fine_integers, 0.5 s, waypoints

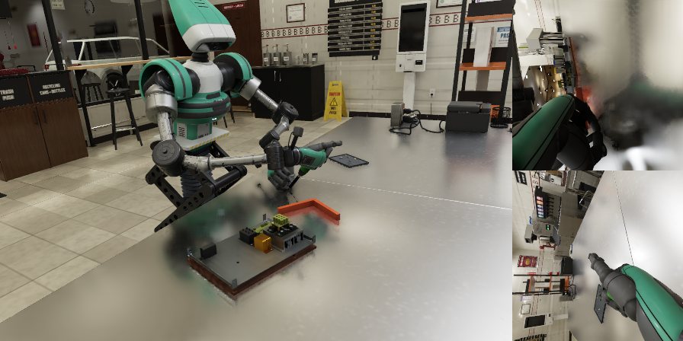R 581 -44 162, -18 96 20, 81 26 -52, 0, tips 67 95 80, 22 46 77, 5 44 77, -11 42 75, -29 45 75. L 494 -104 3, 76 0 -65, 0 100 0, 0, tips 18 -39 106, 20 -51 107, 7 -44 65, -10 -42 59, -22 -41 53. Base. Camera 1033 -1159 484, -51 80 -32, 85 52 -6
58102,-4367,16202,-11629,-7912,-6918,0,6653,9453,8009,2200,4616,7735,473,4418,7657,-1145,4201,7519,-2871,4478,7518,49351,-10406,279,-11,22841,47,0,1834,-3900,10559,1959,-5122,10691,680,-4385,6547,-985,-4154,5852,-2163,-4057,5328,0,0,0

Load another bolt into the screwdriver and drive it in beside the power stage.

58089,-4190,15740,-11618,-7810,-6946,0,6447,9523,8043,2215,4648,7435,473,4477,7296,-1153,4227,7243,-2879,4479,7404,49437,-10482,159,-9,22840,50,0,1844,-4188,10493,2025,-4902,10638,678,-4389,6543,-991,-4172,5840,-2136,-4059,5325,1,-21,-4
